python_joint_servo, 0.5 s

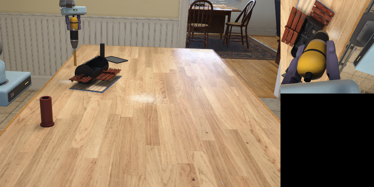R joints 23 6 25 109 -37 69 -131, 473 -45 272, 14 -22 -97, -85 -53 0, 36. Torso joints 405. Base. Camera 832 -1459 488, -3 94 -34, 100 4 3
arm.servo_j([0.405, 0.103, 0.434, 1.904, -0.650, 1.210, -2.287])
arm.gripper.move(0.036)
torso.move(0.405)
base.move(0.000, 0.000, 0.000)

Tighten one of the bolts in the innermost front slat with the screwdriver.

arm.servo_j([0.401, 0.109, 0.435, 1.909, -0.650, 1.199, -2.277])
arm.gripper.move(0.000)
